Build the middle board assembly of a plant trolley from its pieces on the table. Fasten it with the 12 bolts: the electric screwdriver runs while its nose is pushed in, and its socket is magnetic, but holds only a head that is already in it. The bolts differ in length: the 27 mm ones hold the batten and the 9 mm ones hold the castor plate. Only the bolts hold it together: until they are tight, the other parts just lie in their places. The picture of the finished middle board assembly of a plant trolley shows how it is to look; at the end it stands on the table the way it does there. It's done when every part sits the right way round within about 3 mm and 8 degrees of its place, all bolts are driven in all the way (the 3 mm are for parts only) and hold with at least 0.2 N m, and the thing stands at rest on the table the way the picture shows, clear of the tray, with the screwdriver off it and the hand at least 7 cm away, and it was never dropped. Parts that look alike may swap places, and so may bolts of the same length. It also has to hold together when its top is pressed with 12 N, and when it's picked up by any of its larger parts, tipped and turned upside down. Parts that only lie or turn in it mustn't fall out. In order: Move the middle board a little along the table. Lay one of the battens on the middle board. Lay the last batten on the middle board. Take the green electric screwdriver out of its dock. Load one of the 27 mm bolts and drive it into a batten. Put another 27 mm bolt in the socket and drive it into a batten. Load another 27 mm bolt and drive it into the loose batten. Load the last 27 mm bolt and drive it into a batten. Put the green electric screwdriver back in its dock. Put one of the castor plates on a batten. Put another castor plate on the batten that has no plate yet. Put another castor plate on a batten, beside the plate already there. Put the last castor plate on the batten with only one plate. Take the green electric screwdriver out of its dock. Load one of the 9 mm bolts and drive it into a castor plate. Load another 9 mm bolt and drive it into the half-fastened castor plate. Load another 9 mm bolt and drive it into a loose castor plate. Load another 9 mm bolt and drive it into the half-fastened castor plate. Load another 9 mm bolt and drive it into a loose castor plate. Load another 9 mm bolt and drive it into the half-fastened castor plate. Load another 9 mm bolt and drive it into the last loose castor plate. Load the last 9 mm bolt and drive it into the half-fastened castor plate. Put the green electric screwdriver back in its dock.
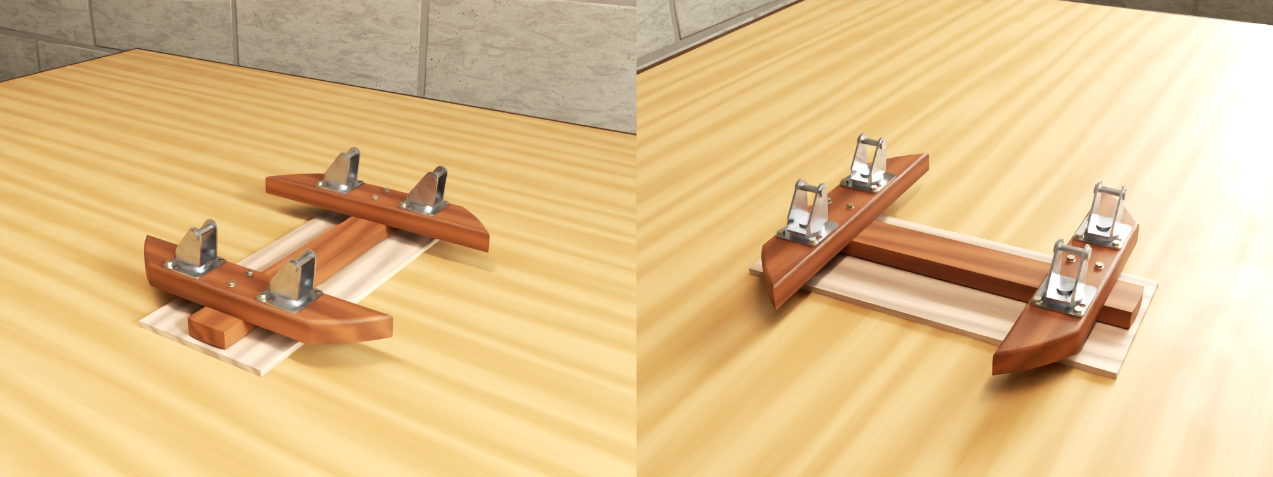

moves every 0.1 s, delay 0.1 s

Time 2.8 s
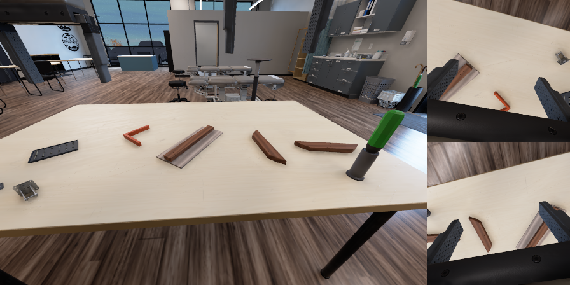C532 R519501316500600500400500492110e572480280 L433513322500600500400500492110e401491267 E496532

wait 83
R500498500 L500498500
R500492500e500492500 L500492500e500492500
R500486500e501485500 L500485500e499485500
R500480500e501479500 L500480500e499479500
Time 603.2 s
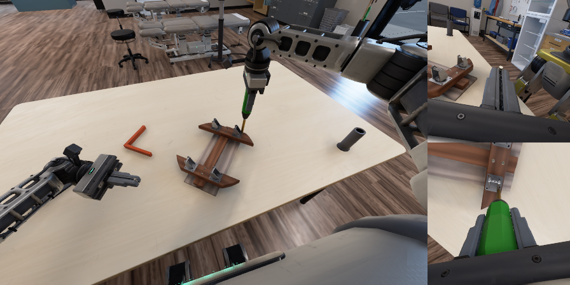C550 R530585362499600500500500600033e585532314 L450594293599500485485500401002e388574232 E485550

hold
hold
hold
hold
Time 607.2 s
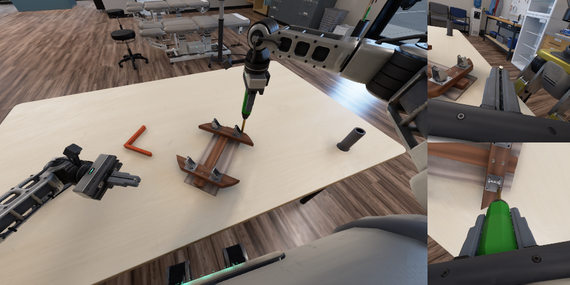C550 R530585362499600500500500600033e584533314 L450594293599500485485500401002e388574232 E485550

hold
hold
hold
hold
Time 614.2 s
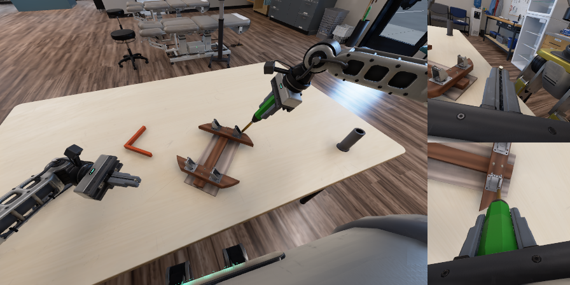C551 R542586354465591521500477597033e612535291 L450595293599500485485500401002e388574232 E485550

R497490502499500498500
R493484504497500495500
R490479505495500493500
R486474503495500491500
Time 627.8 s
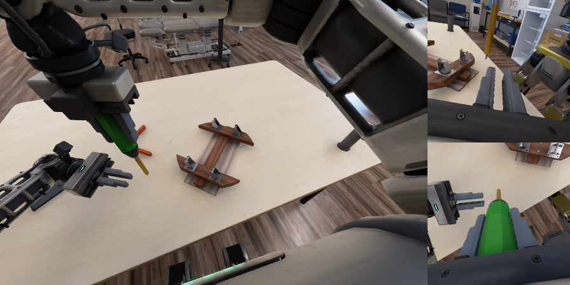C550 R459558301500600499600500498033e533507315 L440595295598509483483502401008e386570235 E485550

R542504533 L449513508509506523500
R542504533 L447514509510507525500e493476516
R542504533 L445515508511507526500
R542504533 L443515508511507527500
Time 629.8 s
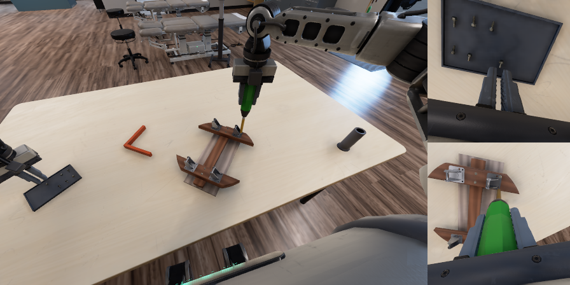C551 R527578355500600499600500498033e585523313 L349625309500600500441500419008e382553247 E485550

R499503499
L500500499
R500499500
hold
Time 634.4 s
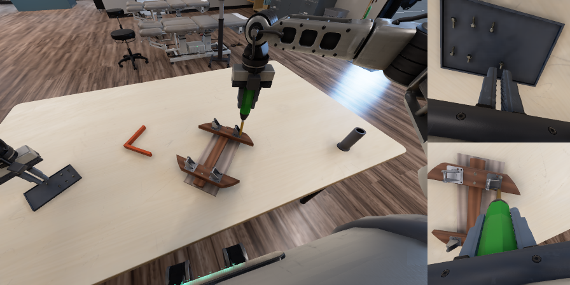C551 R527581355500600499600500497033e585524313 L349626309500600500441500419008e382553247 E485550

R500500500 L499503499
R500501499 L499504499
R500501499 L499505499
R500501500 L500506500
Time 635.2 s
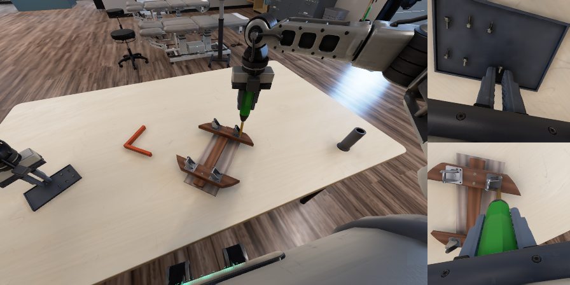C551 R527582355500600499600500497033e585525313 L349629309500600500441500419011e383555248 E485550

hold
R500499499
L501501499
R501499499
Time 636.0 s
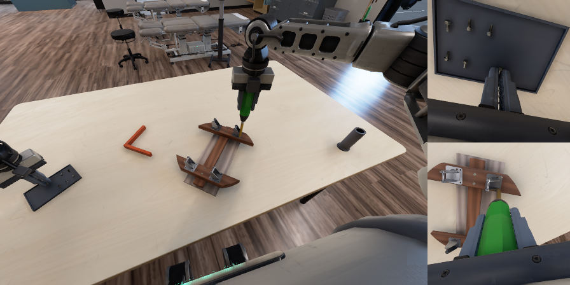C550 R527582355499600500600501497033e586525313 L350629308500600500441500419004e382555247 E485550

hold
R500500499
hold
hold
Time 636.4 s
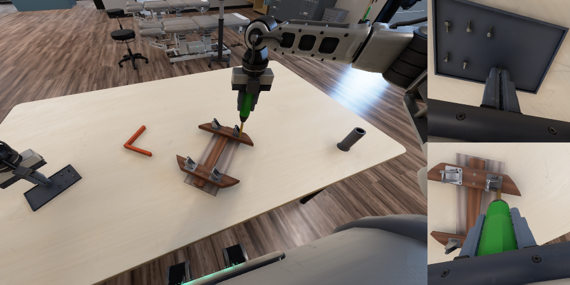C550 R527583355499600500600501497033e586525313 L350629308500600500441500419002e382555247 E485550

hold
hold
hold
hold
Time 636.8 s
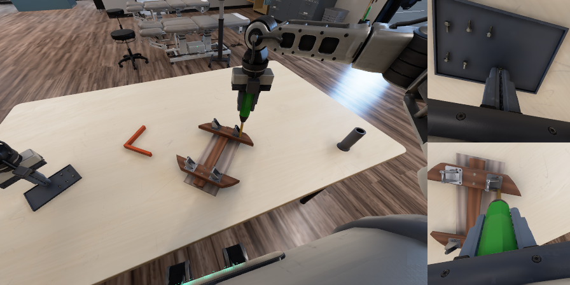C550 R527583355499600500600501497033e586525313 L350629308500600500441500419002e382555247 E485550

hold
hold
hold
hold
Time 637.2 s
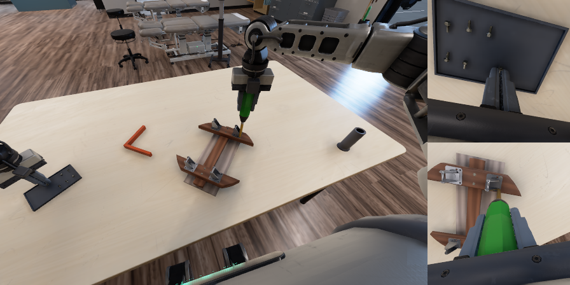C550 R527583355499600500600501497033e586525313 L350629308500600500441500419002e382555247 E485550

hold
hold
hold
hold
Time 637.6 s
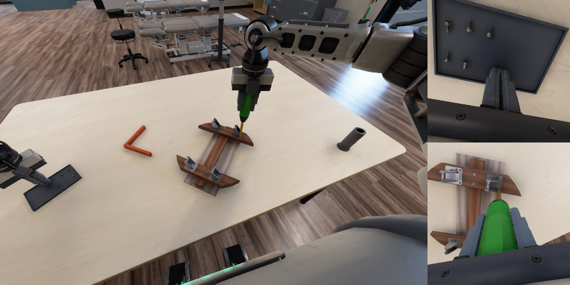C550 R527583355499600500600501497033e586525313 L350629308500600500441500419002e382555247 E485550

hold
hold
hold
hold
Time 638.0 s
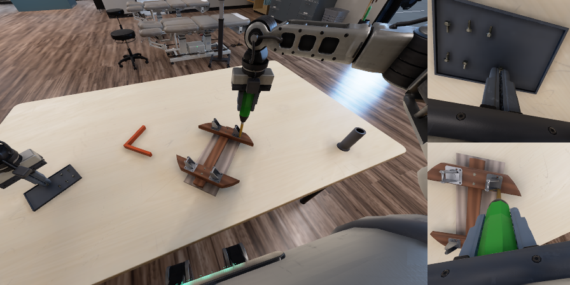C550 R527583355499600500600501497033e586525313 L350629308500600500441500419002e382555247 E485550

hold
hold
hold
hold
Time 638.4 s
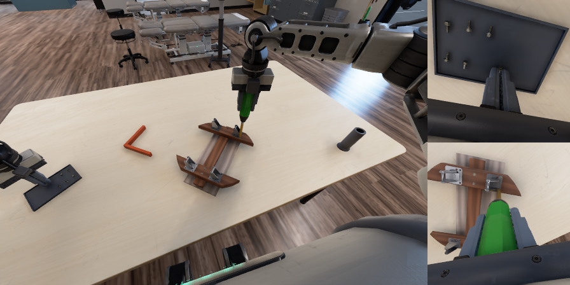C550 R527583355499600500600501497033e586525313 L350629308500600500441500419002e382555247 E485550

hold
hold
hold
hold
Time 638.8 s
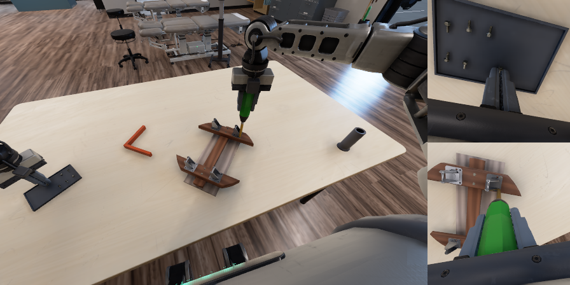C550 R527583355499600500600501497033e586525313 L350629308500600500441500419002e382555247 E485550

hold
hold
hold
hold
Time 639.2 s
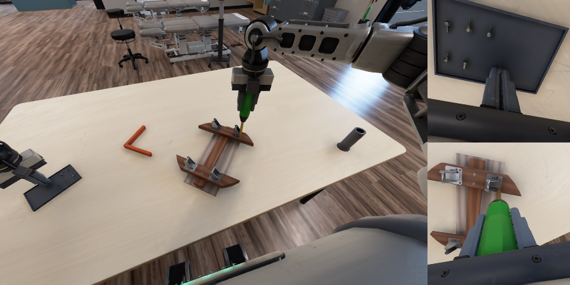C550 R527583355499600500600501497033e586525313 L350629308500600500441500419002e382555247 E485550

hold
hold
hold
hold
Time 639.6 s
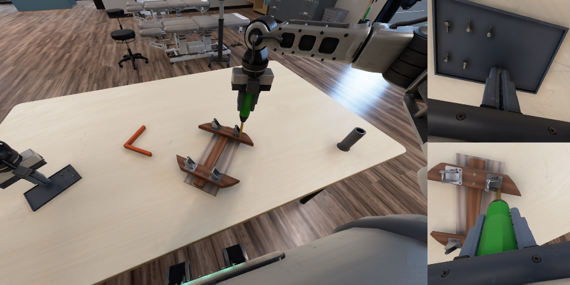C550 R527583355499600500600501497033e586525313 L350629308500600500441500419002e382555247 E485550

hold
hold
hold
hold
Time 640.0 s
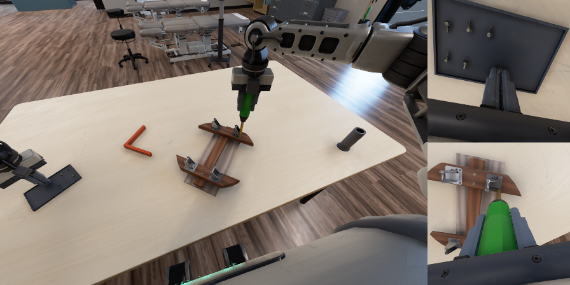C550 R527583355499600500600501497033e586525313 L350629308500600500441500419002e382555247 E485550

hold
hold
hold
hold
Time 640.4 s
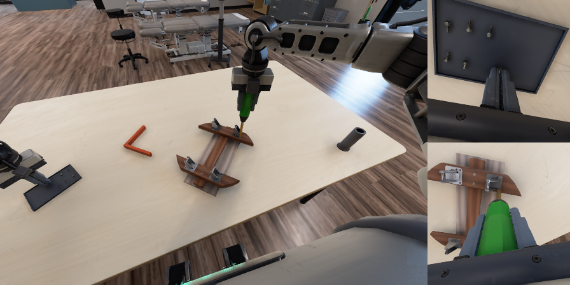C550 R527583355499600500600501497033e586525313 L350629308500600500441500419002e382555247 E485550

hold
hold
hold
hold
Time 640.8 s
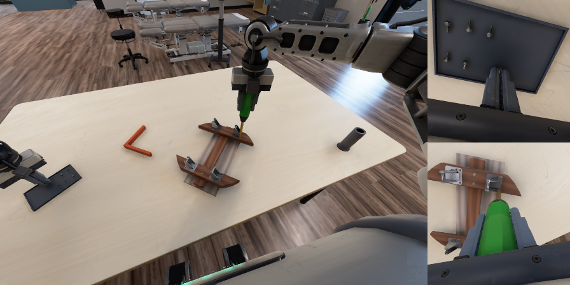C550 R527583355499600500600501497033e586525313 L350629308500600500441500419002e382555247 E485550

hold
L500501500
R499502500 L500497500
R499505500 L500491500
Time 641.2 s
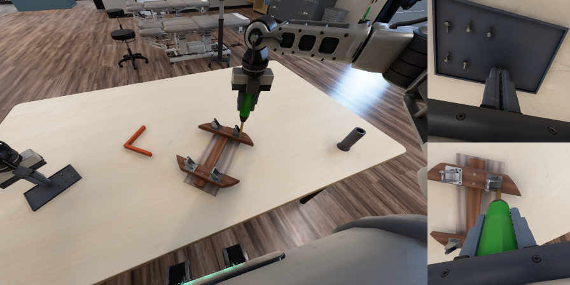C550 R527583355500600500600500497033e586525313 L350629308500600500441500419002e382555246 E485550

R500506500 L500482500
R501507500 L502476500500500499500
R501506500 L509473499498499496500
L518473497497498492500
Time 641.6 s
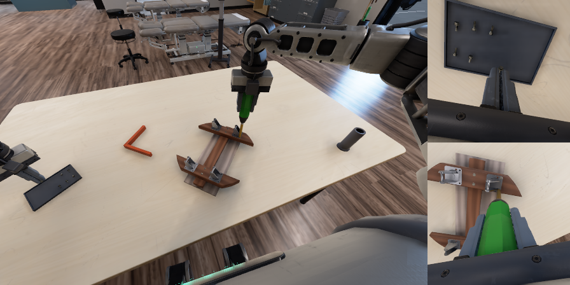C550 R527584355500600500600500498033e585526313 L351620308502600499441501419002e379551244 E485550

R500505500 L531478495495497487500
L543483493492496482500
L552488492490495479500
L557490491490494477500
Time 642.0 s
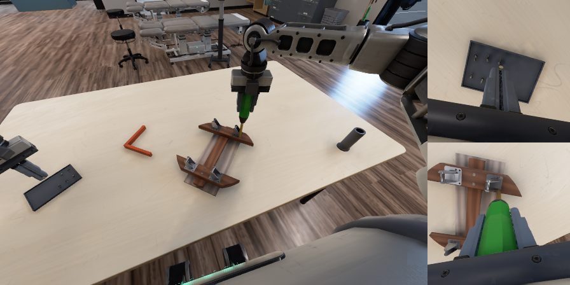C550 R527584355500600499600500498033e585526313 L368612305526596490447506415002e379550243 E485550

R500505500 L560491491490494475500
L560490491490494475500
L559489491489494475500
R501505499 L558489491489493475500
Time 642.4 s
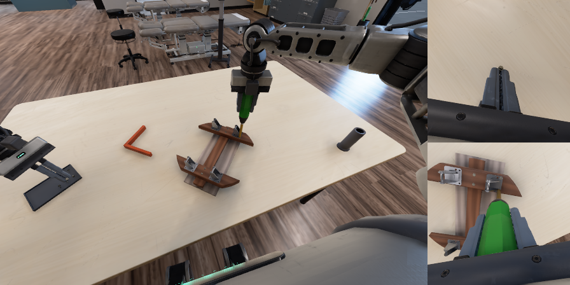C550 R527585355500600499600500498033e585526313 L391608301555582482456509410002e380553243 E485550

L558489492490493475500
R500505500 L558488492490494475500
R500505500 L558488492490494475500
L557488493490493475500
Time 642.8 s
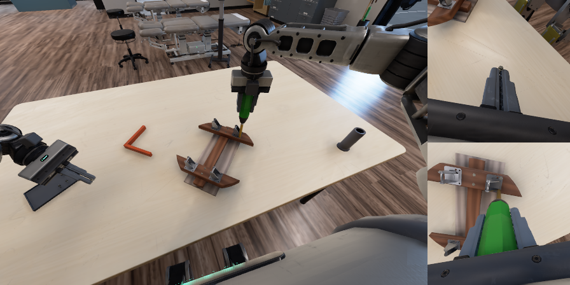C550 R527585355500600499600500498033e585526313 L418602297584550478470509405002e382562239 E485550

L556487494490493475500
R501505500 L554487494490493475500
L548488494491494478500
L540490495492495482500
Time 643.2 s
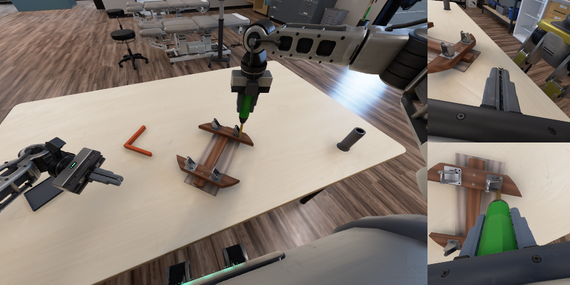C550 R527585355500600499600500498033e585526313 L439597295597518481480504402002e385568236 E485550

R500505500 L528492497494497487500
L517495498496498492500
L508498500
hold
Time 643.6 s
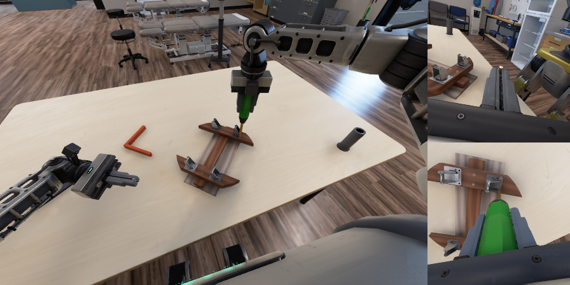C550 R527585355500600499600500498033e585526313 L450594293599500485485500401002e388574232 E485550

hold
hold
hold
hold
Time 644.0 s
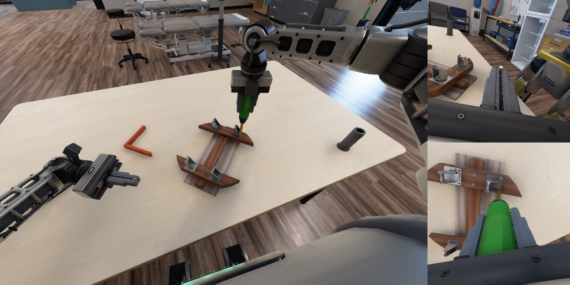C550 R527585355500600499600500498033e585526313 L450594293599500485485500401002e388574233 E485550

hold
hold
hold
hold
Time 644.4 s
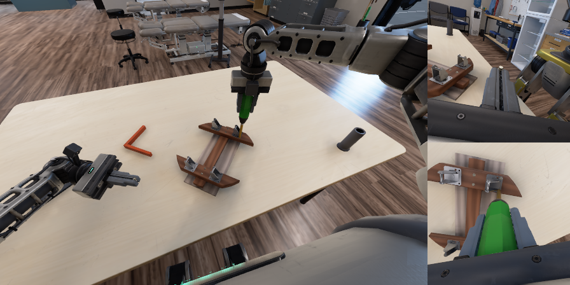C550 R527585355500600499600500498033e585526313 L450594293599501485485500401002e388574233 E485550

hold
hold
hold
hold
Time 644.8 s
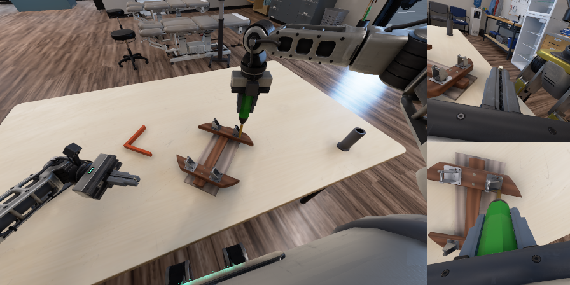C550 R527585355500600500600500498033e585526313 L450594293599501485485500401002e388574233 E485550

hold
hold
hold
hold
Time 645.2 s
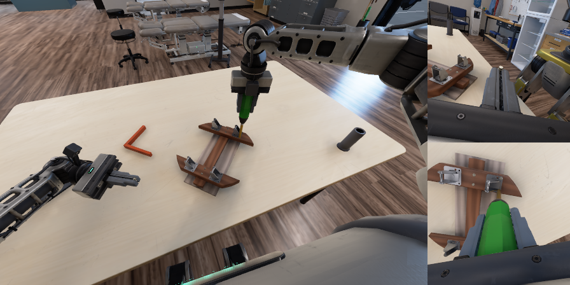C550 R527585355500600499600500498033e585526313 L450594293599501485485500401002e388574233 E485550

hold
hold
hold
hold
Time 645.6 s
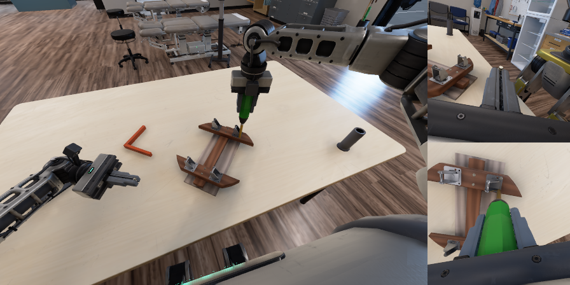C550 R527585355500600499600500498033e585526313 L450594293599501485485500401002e388574233 E485550

hold
hold
hold
hold
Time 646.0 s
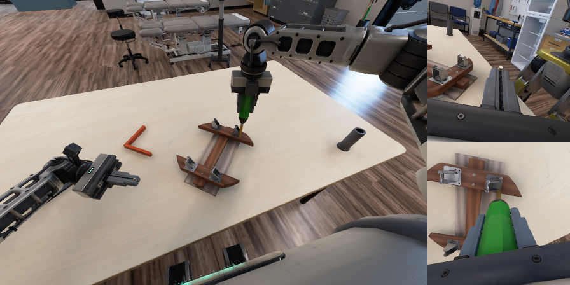C550 R527585355500600499600500498033e585526313 L450594293599501485485500401002e388574233 E485550

hold
hold
hold
hold
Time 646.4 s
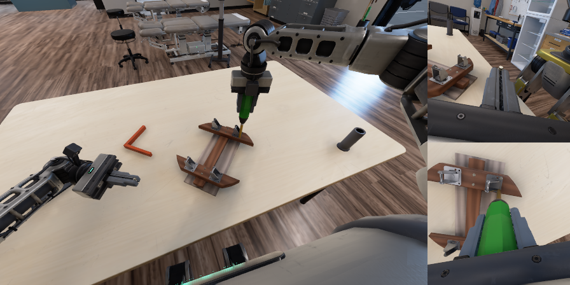C550 R527585355500600499600500498033e585526313 L450594293599501485485500401002e388574233 E485550

R500505500
hold
hold
hold
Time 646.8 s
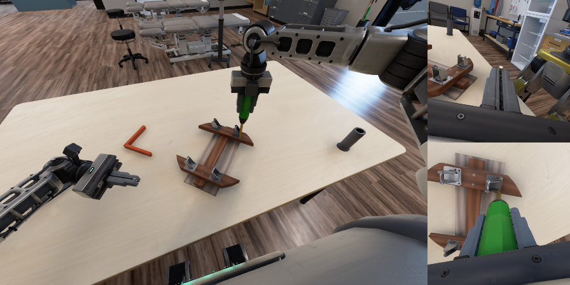C550 R527585355500600499600500498033e585526313 L450594293599501485485500401002e388574233 E485550

hold
hold
hold
hold
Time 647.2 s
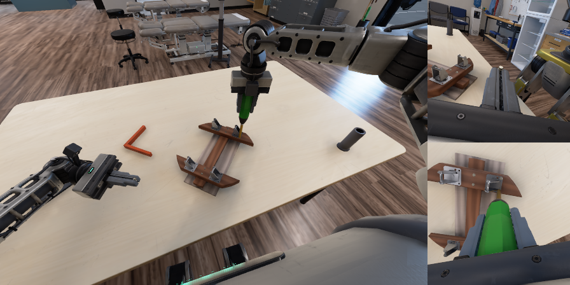C550 R527585355500600499600500498033e585526313 L450594293599501485485500401002e388574233 E485550

hold
hold
R500505500
hold
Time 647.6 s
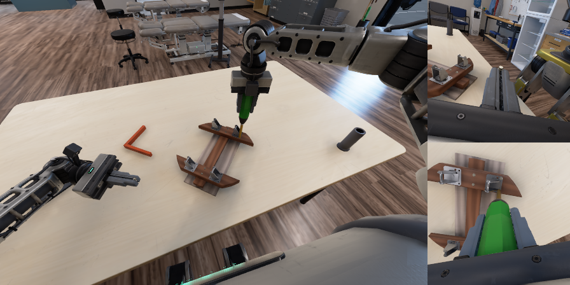C550 R527585355500600499600500498033e585526313 L450594293599501485485500401002e388574233 E485550

hold
hold
hold
hold
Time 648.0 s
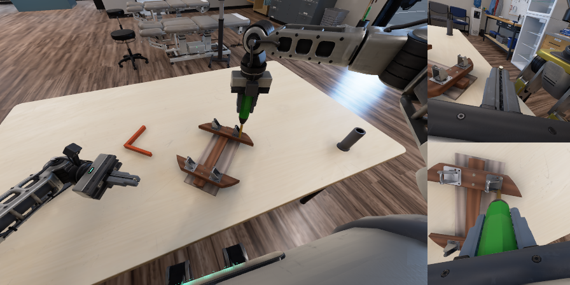C550 R527585355500600500600500498033e585526313 L450594293599501485485500401002e388574233 E485550

R501505500
hold
R500506500
hold
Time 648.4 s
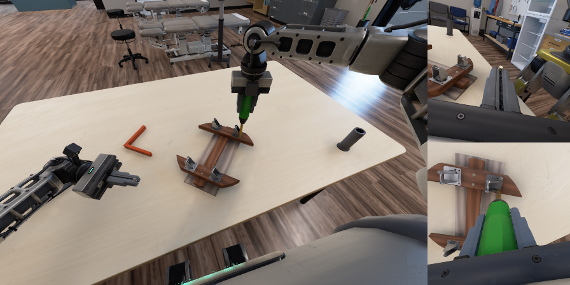C550 R527585355500600499600500498033e585526313 L450594293599501485485500401002e388574233 E485550

R500505500
hold
hold
hold
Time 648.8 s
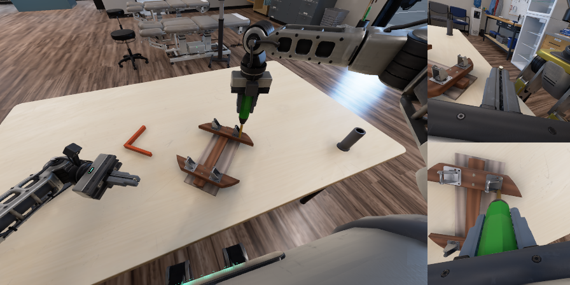C550 R527585355500600500600500498033e585526313 L450594293599501485485500401002e388574233 E485550

hold
hold
hold
hold
